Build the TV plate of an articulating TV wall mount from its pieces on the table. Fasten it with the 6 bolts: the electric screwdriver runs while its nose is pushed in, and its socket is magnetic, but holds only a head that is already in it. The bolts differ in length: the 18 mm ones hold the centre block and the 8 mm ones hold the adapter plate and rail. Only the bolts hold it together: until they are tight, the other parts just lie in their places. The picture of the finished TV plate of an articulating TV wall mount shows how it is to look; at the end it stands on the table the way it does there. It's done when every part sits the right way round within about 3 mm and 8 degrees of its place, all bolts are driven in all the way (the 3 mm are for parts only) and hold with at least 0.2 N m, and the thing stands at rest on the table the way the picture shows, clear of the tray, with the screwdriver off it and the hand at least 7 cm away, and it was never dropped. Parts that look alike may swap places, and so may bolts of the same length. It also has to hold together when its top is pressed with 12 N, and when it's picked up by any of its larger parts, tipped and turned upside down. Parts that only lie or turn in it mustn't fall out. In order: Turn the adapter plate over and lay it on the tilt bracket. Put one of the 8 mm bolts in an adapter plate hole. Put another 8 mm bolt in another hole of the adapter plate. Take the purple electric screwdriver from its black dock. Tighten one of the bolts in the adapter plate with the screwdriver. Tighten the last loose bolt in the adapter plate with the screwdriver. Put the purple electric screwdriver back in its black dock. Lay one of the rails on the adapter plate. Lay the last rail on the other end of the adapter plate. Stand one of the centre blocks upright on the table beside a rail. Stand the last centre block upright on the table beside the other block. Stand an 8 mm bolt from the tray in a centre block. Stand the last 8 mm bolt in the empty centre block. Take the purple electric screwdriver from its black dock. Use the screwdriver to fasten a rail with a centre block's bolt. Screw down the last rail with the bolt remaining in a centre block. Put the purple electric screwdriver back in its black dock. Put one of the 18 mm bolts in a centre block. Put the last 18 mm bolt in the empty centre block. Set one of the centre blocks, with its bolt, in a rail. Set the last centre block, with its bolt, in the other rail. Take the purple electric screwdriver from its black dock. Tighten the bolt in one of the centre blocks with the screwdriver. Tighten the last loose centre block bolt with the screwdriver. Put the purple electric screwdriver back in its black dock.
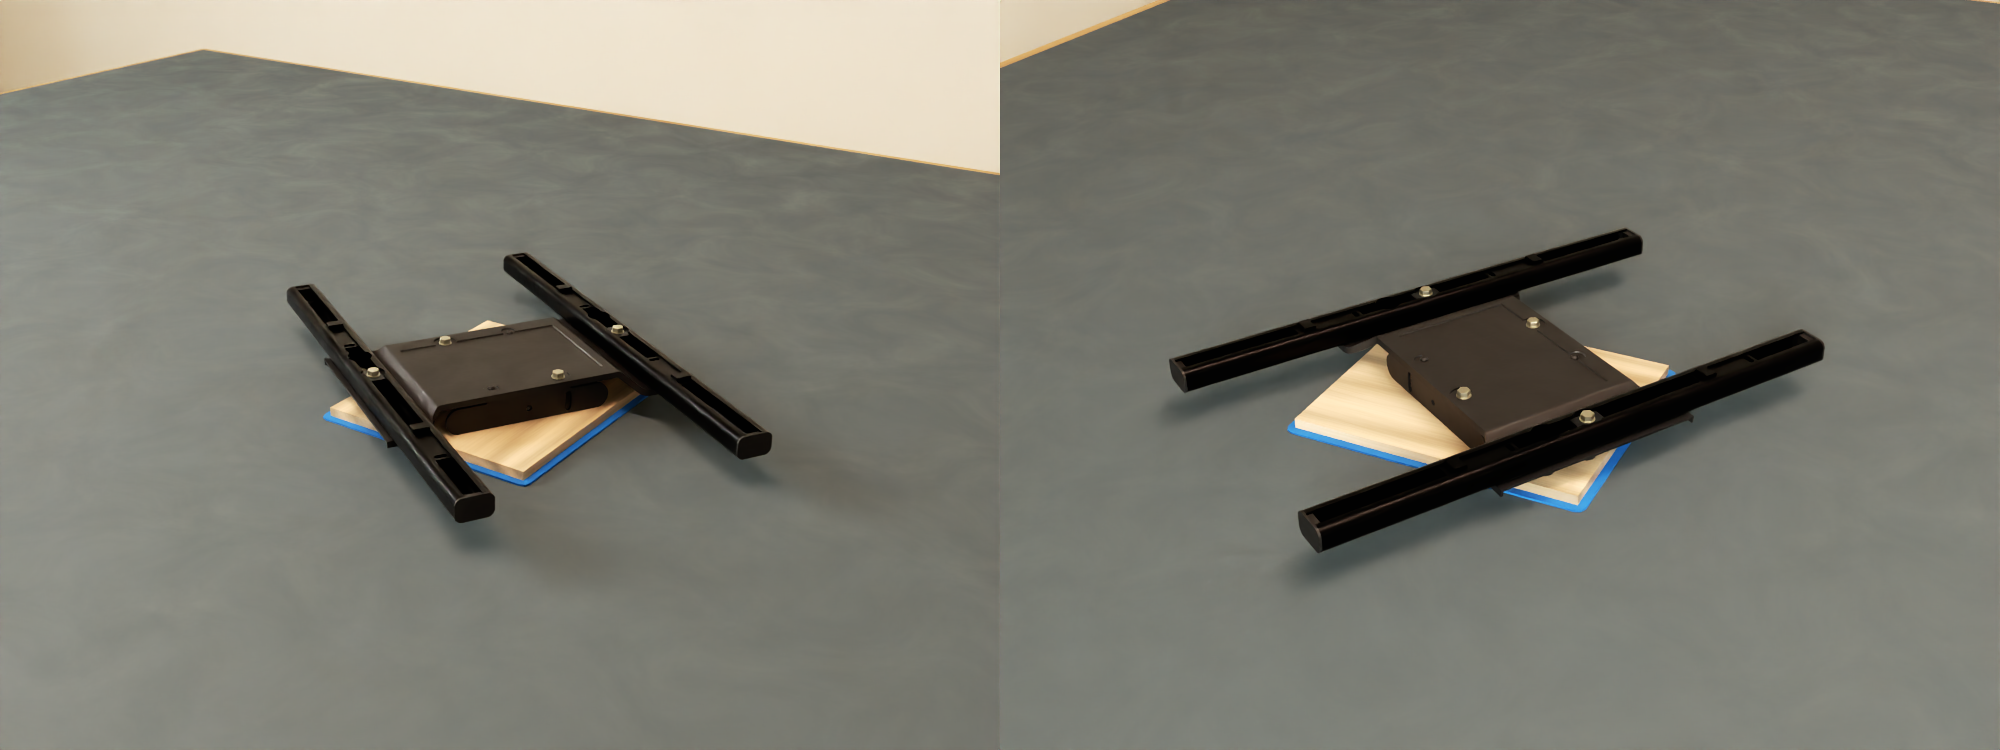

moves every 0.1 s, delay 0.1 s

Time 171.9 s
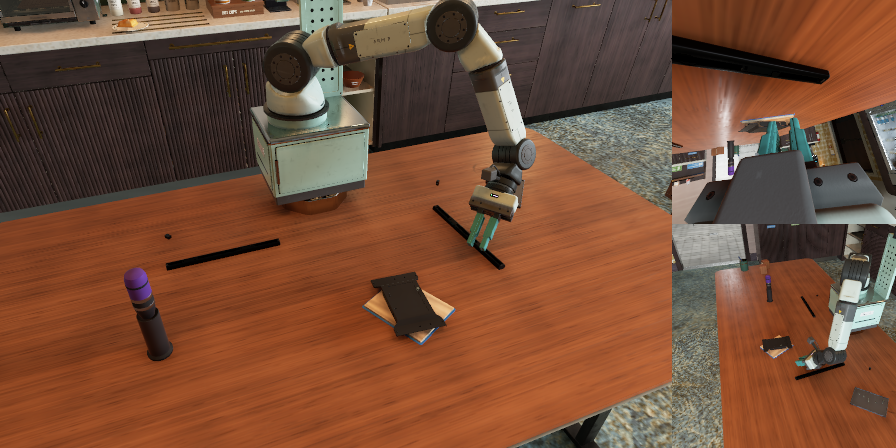C536 R579671460459568439583500444018e560564509

R535503543513502491500
R533503545512502491500
R532502546512502491497
R529502546512502491500
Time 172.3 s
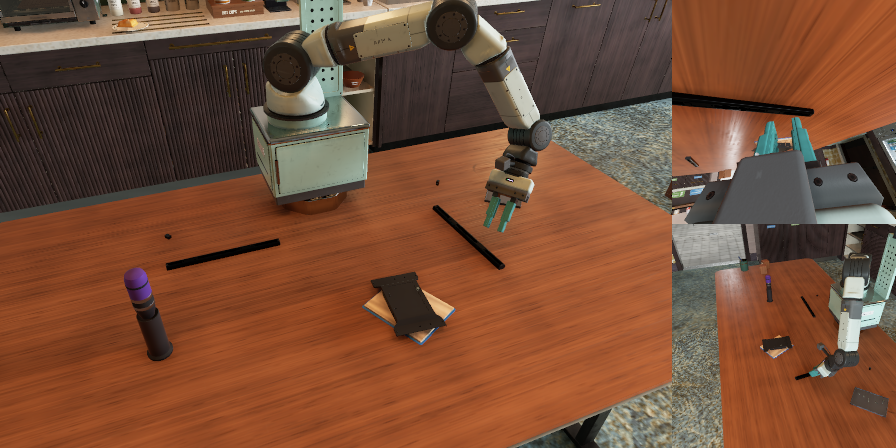C536 R593672477467582453581500442023e560562510

R528502548512502491500
R526501550512502491500
R524501552512502491500
R523500554512502491500
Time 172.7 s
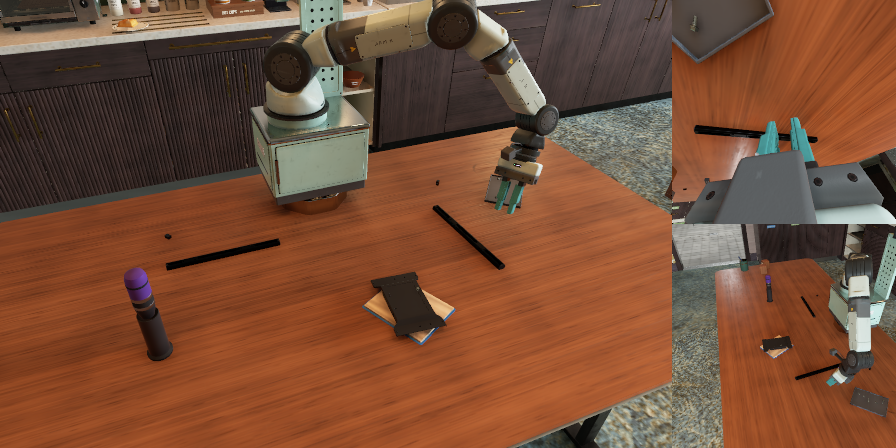C536 R605673497477592469580500440020e560562512

R520501553511502492500
R518500553511502492503
R516500553511502491500
R515499554511502491500
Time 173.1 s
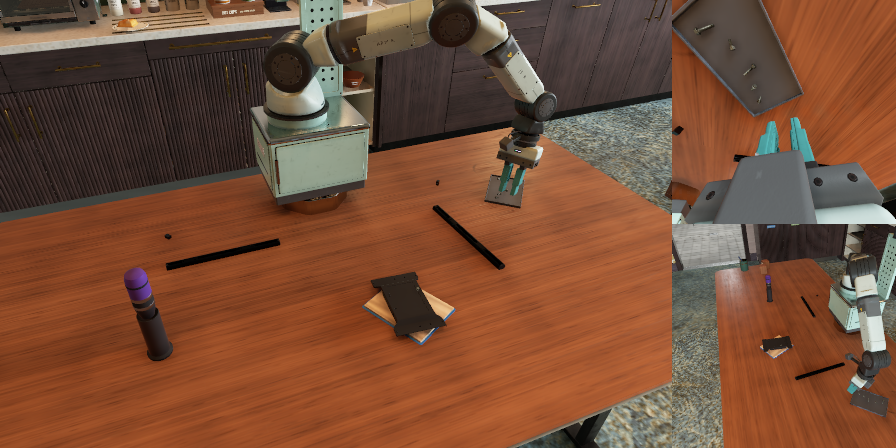C536 R613673519487598484578500437023e561562516

R512502547509502492500
R511506539507501494500
R507510525505501496500
R503513510
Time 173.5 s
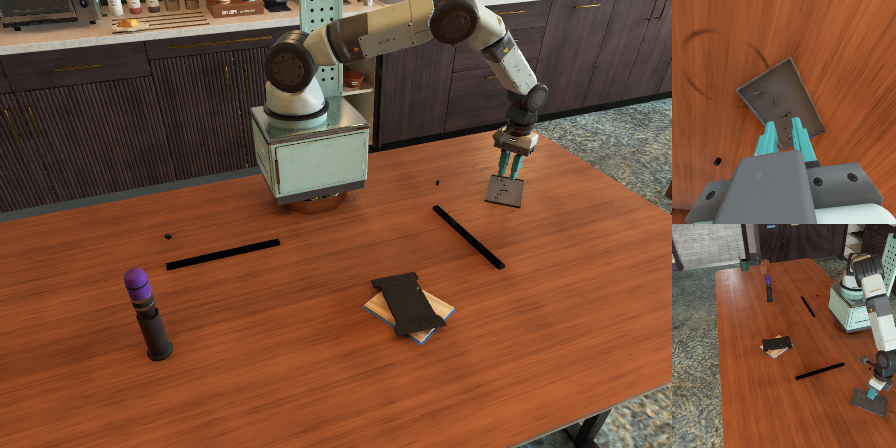C536 R619674539498600497576500436023e562562521

R500511502501500499500
hold
R500501500
hold
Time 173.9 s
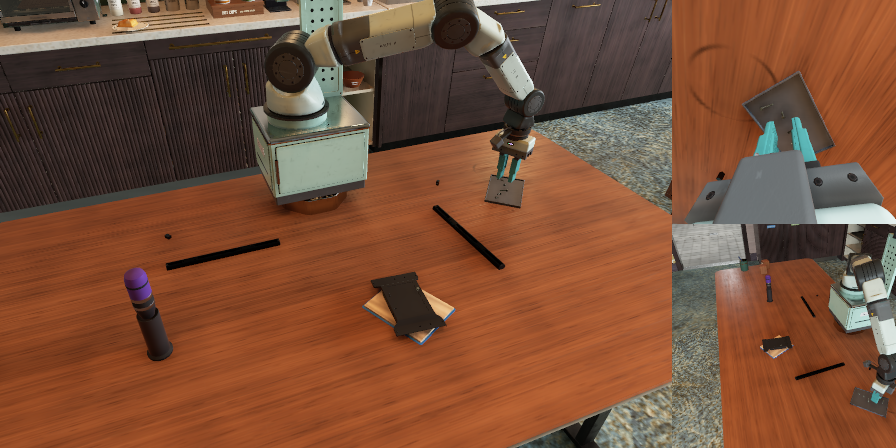C536 R620678542500600500576500435023e563565521

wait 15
R500500500500500500488
R500502500500498500500
R500504500500496500500
R500505500500496500500
R501506500500496500500
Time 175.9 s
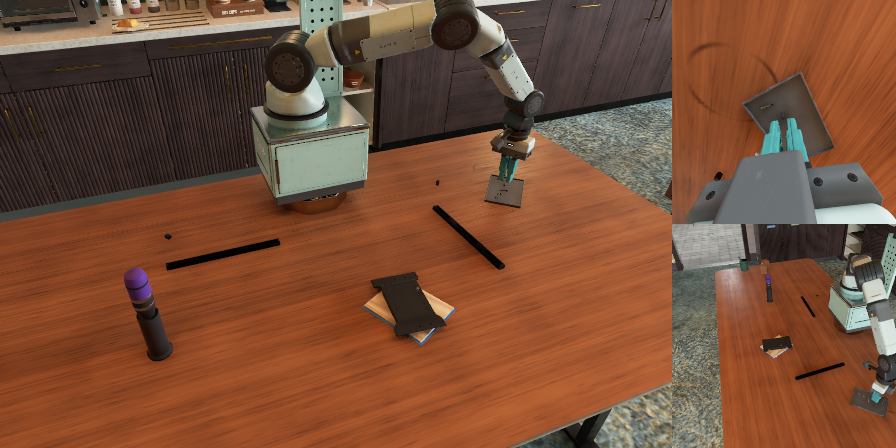C536 R620679542500600500578500437011e563565521

R501506500500495500500
R500506499500495500500
R500505499
R500505500500498500500
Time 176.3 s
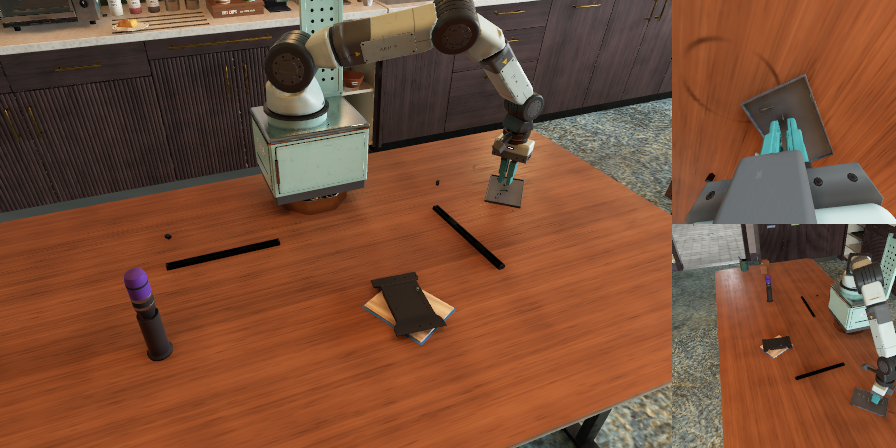C536 R620681542500600500582500443011e563567521

R501505500
R500506500
R500505500
R500503501
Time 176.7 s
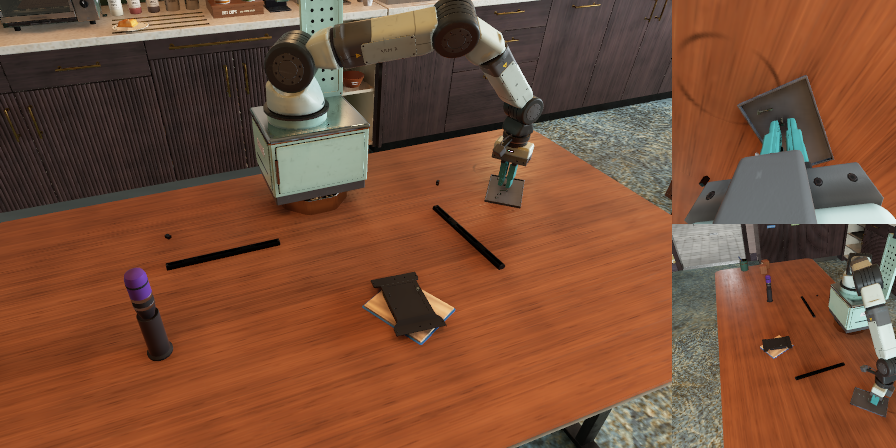C536 R620683542500600500583500444011e564569521

R500502500
R500502500
R500502500
R500502500
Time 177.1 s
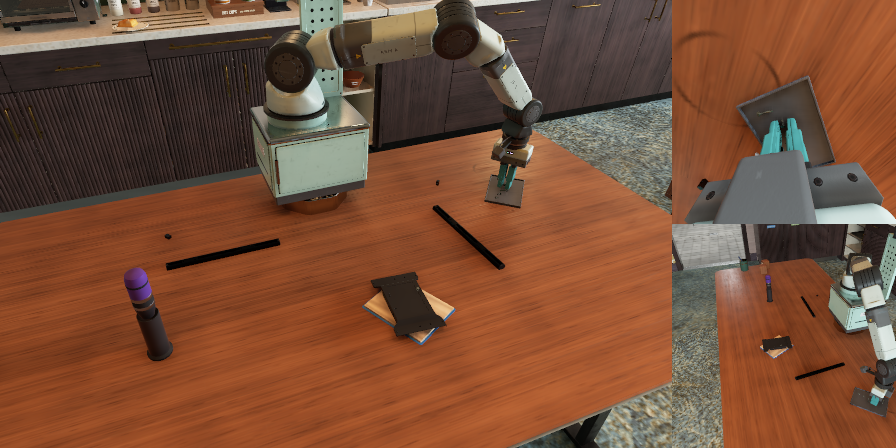C536 R620685542500600500583500444011e564570521

R500502500
R500500500
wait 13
R500500500500500500489
hold
hold
hold
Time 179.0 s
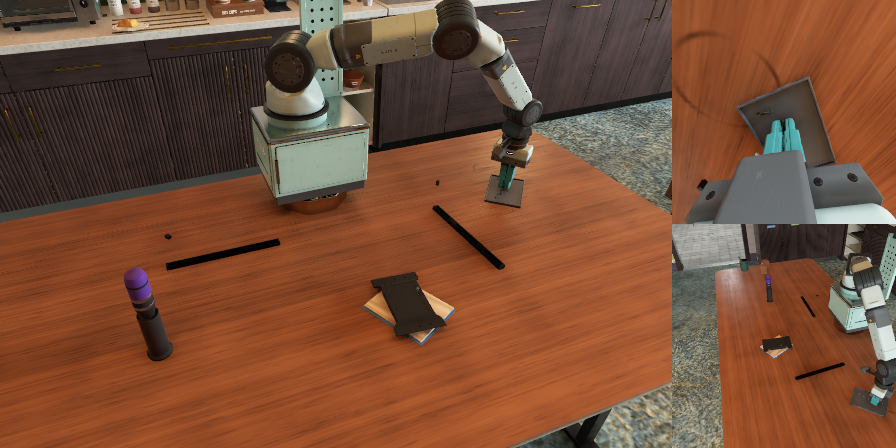C536 R620685542500600500583500444006e564570521

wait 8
R500497501
R499493501
R499494503
R498499506
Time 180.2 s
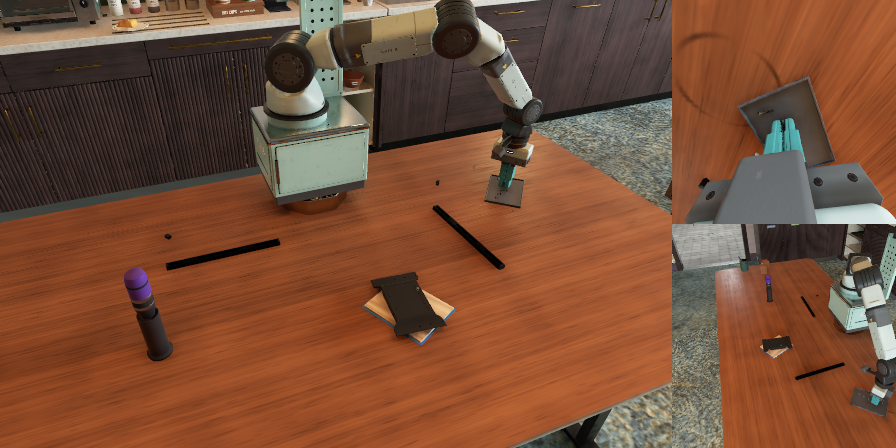C536 R620683542500600500583500444006e564569521

R498504506
R499506503
R500505500
hold
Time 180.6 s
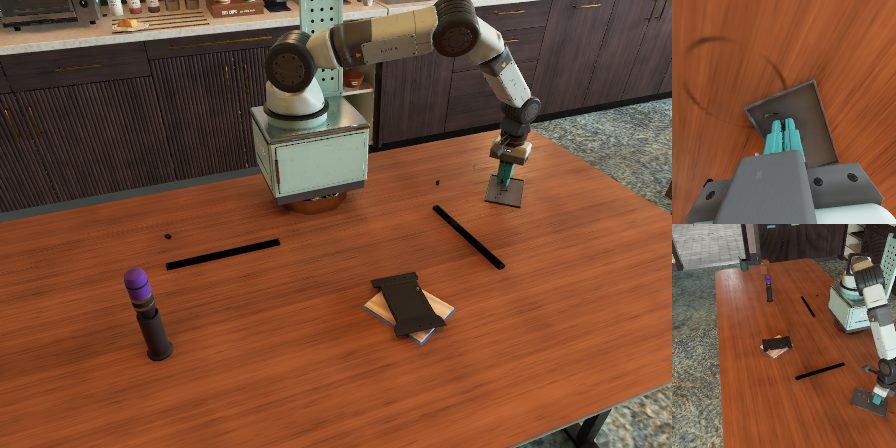C536 R619684544500600500583500444006e564569522

hold
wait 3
R500500500500500500515
R500500500500500500506
hold
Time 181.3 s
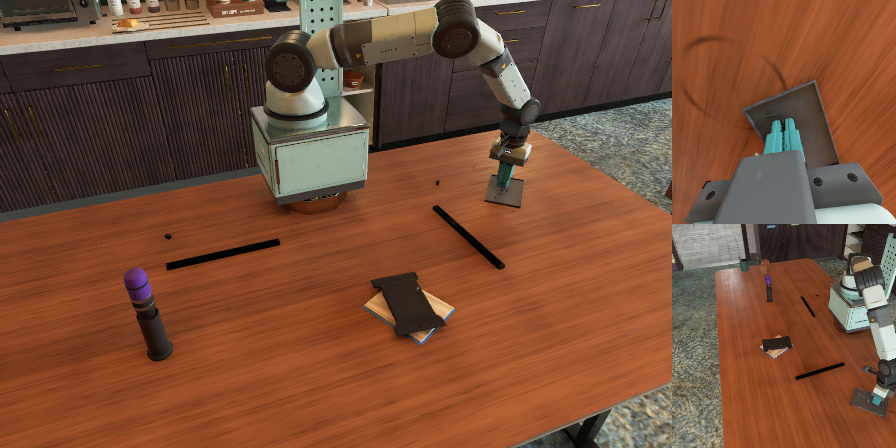C536 R619685544500600500583500444006e564570522

hold
hold
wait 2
R498499498
R497498496
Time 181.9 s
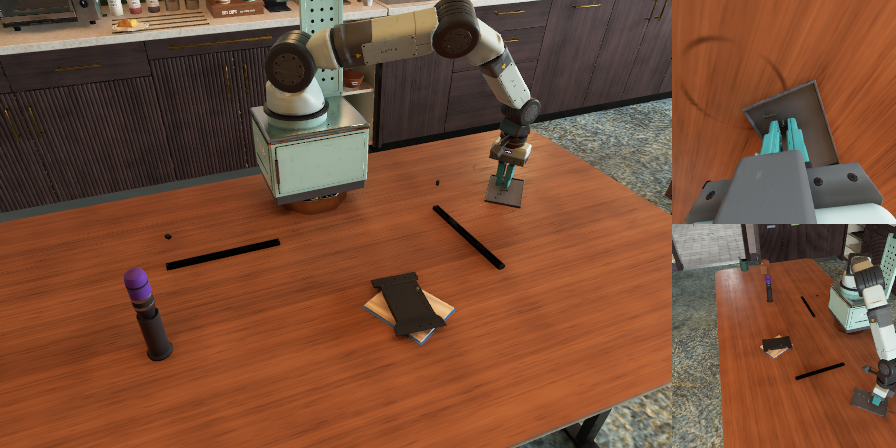C536 R619685544500600500583500444012e564570522

R497498496
R498500497
R499502499
hold
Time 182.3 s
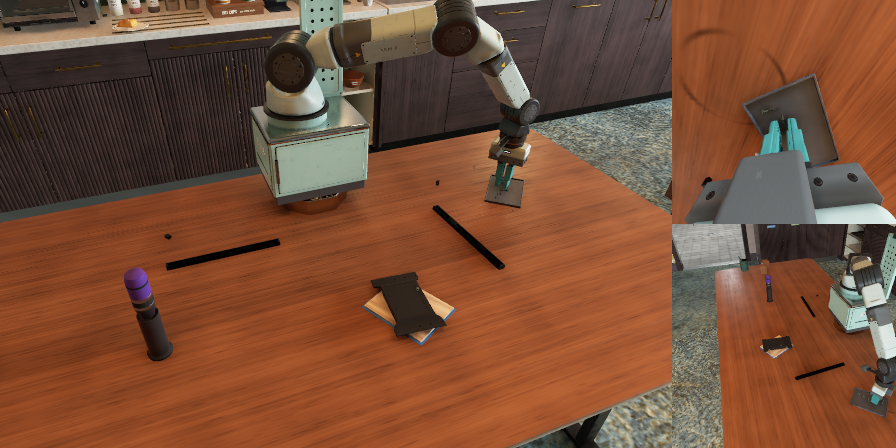C536 R618684542500600500583500444012e564568521

hold
R500501500
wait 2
Re500498504
hold
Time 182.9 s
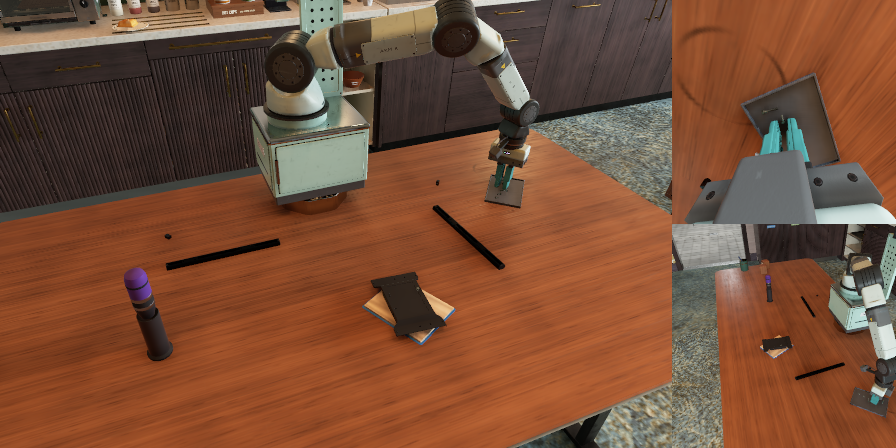C536 R618685542500600500583500444012e564569521

hold
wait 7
R500500500500500500488
hold
hold
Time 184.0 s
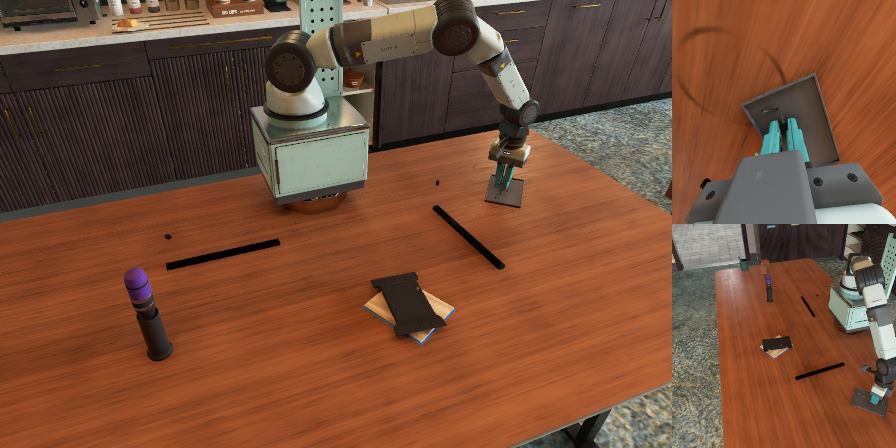C536 R618685542500600500583500444012e564568522

hold
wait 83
R500497500
R500490499
R497484495500504501500
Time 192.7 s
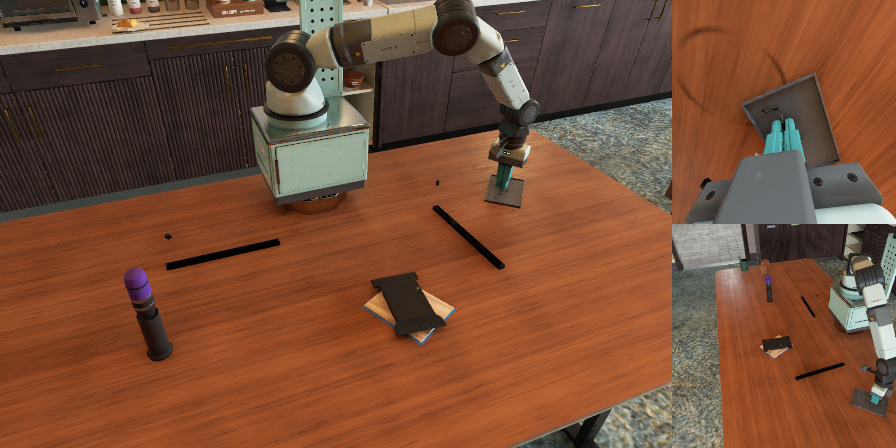C536 R618684542500600500583500444006e564568522

R491482488498510502500
R487483482497515504500
R486485479497517505500
R485487478497518506500
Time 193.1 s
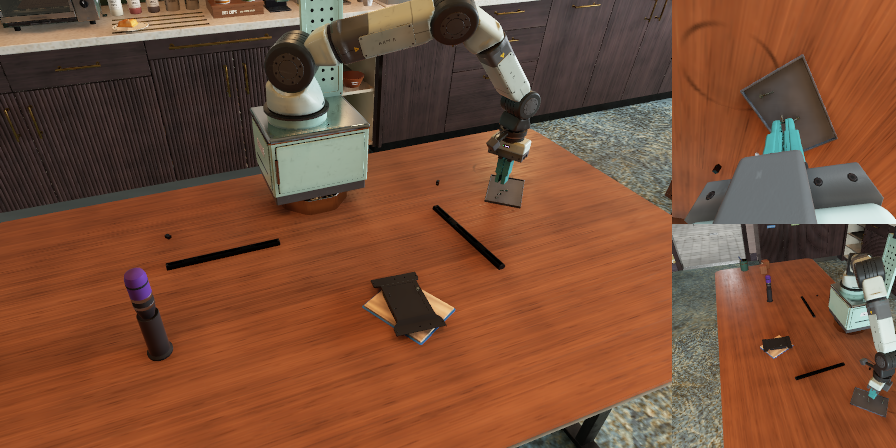C536 R615678538497600498575501434006e562561521

R484489479496519506500
R485489479496519506500
R484489479497519506500
R484488478497519506500
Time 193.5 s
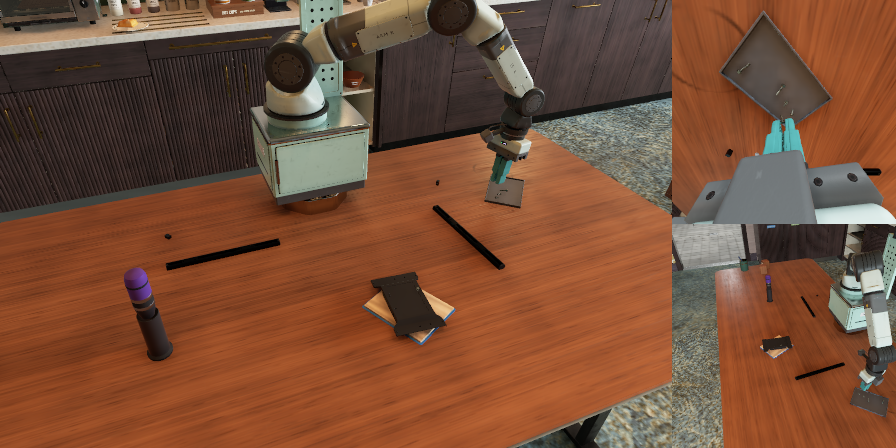C536 R609673529488599495555502417006e560557519

R484489479497518506500
R483489478497519506500
R483491478498519506500
R483492478499519506500
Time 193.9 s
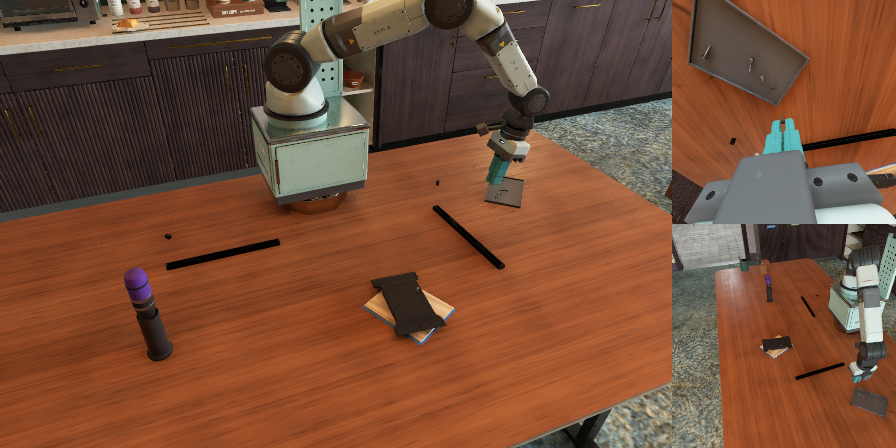C536 R602668520479598495530502405006e557553516

R484492479499518506500
R484492479499518506500
R483493480500518507500
R482494479501519507500
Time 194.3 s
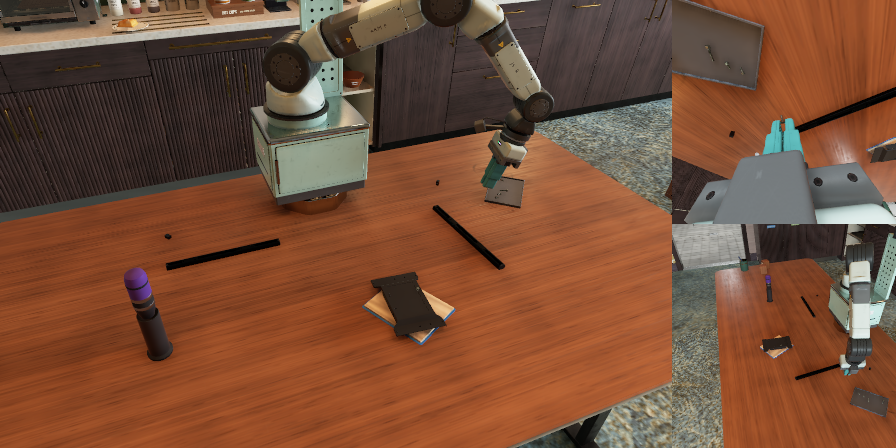C536 R595665511470596501504502400006e555551510

R483495479501519507500
R483496480501519506500
R483496479502519506500
R483496480502519506500
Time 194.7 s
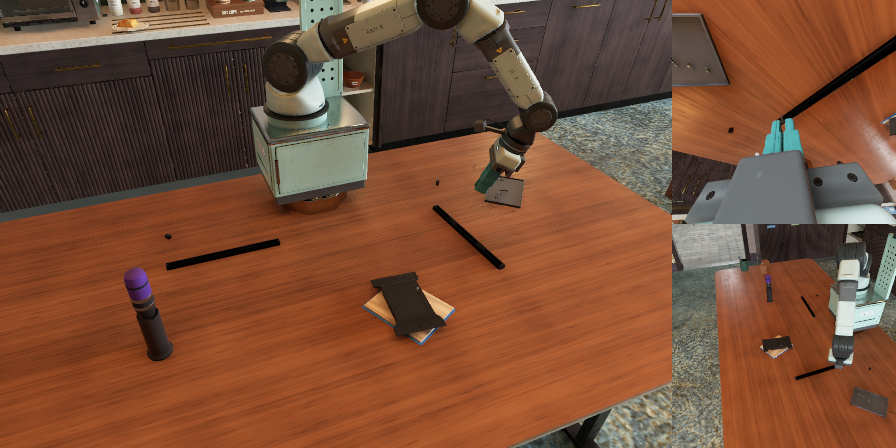C536 R588662503463592511477502403006e553550503

R483495480502519506500
R483495481503519506500
R484496481503519505500
R484497482504518505500
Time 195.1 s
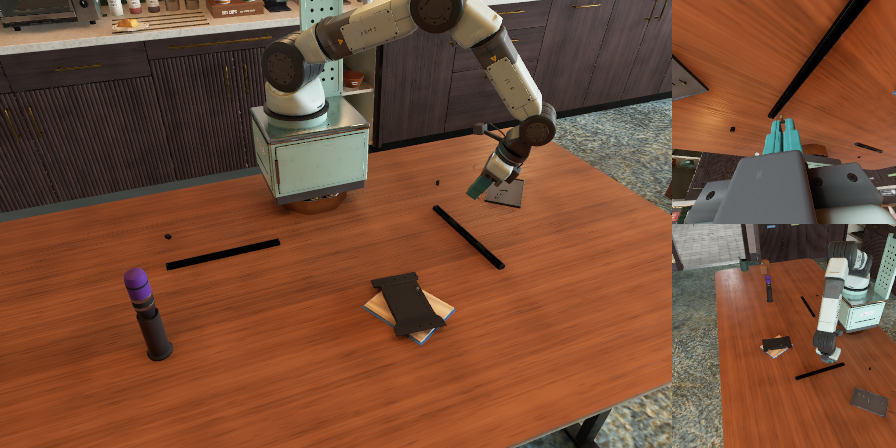C536 R581660494460588525451502413006e549550495

R484497482504518505500
R484497482504519505500
R484498482505519505500
R484498483505519504500
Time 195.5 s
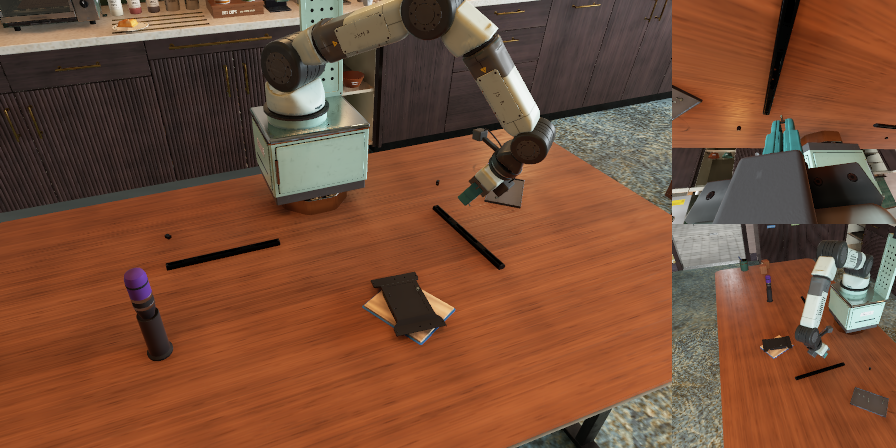C536 R574659487463584540429502429006e545551486

R483499482505519504500
R483499483505518503500
R483500482506518503500
R485499482506519502500
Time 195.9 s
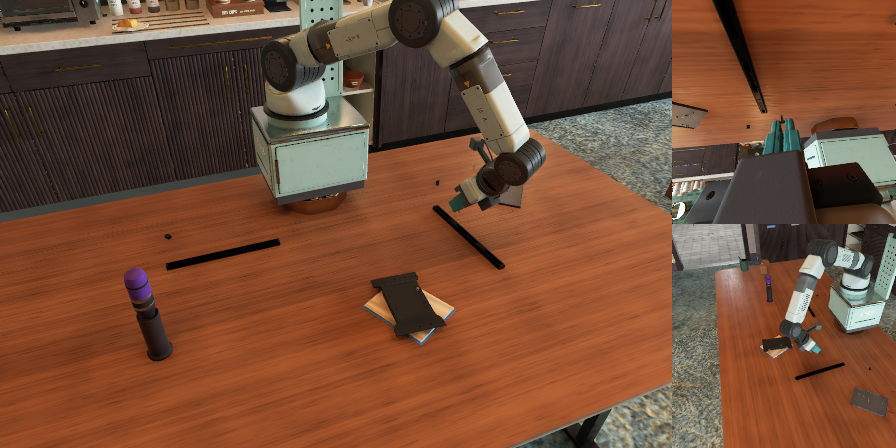C536 R568659479471579555413502451006e538552477

R486499483506519502500
R486500484506519502500
R486501483506519501500
R486501483506518501500
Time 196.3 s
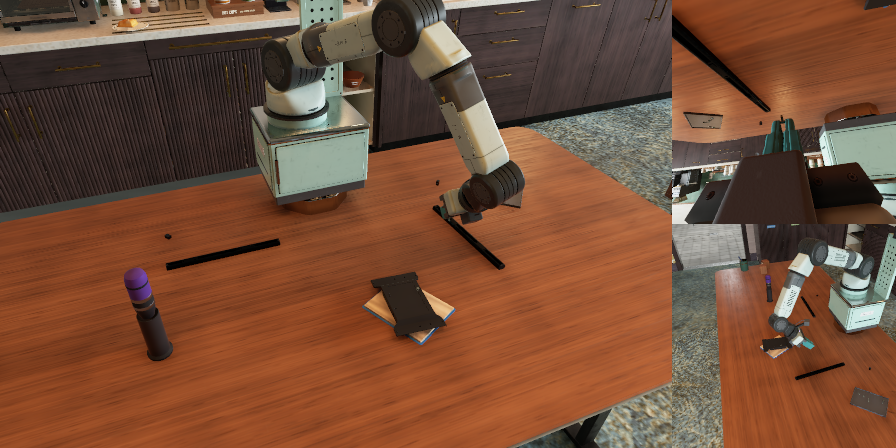C536 R561658472486573567403502477006e530554468

R485501482506519501500
R485502483506518500500
R484502483506519499500
R484502483507519499500
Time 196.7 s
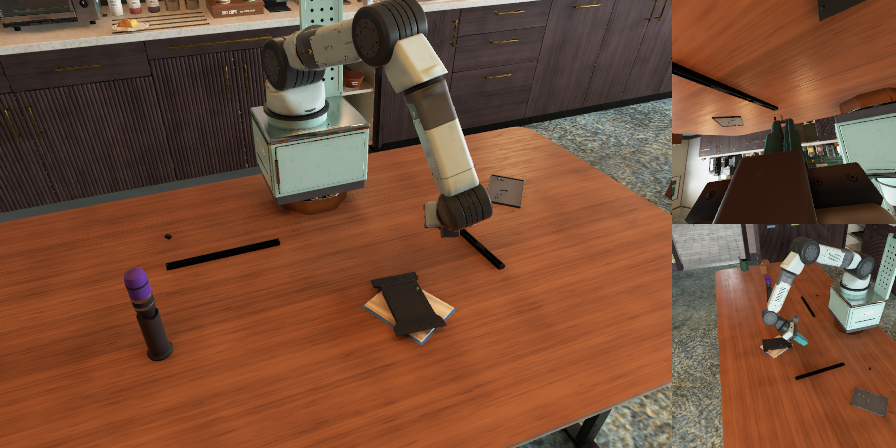C536 R556659465504566575400503503006e521556460

R485502483506519499500
R486502484506518498500
R486501483506519498500
R487501484506519498500
